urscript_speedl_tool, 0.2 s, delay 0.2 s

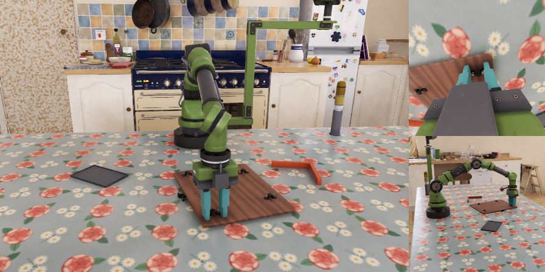R 27 411 693, 0 100 -2, -95 0 -31, 32. Camera 433, 0 31 95, 100 -1 0

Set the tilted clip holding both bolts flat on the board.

speedl(in_tool([0.000, 0.000, 0.000, 0.00, 0.00, 0.00]), a=5)
rq_move(132)
